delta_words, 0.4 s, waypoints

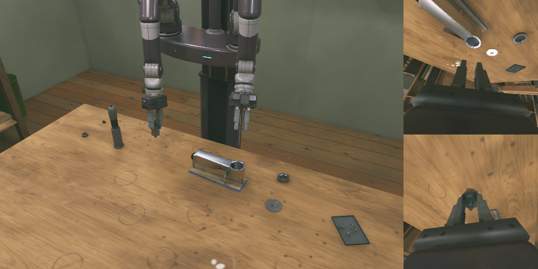R -200 718 1130, -3 97 -24, 71 19 68, 30. L 135 645 991, -9 81 -58, 99 10 -2, 22. Base. Camera 861, -1 56 83, 100 1 0

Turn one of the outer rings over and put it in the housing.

R left 10 up 27 away 3 tipnear 14 ccw 19 tipleft 10 close 30 L left 56 up 16 away 13 cw 11 tipleft 14 B500500500
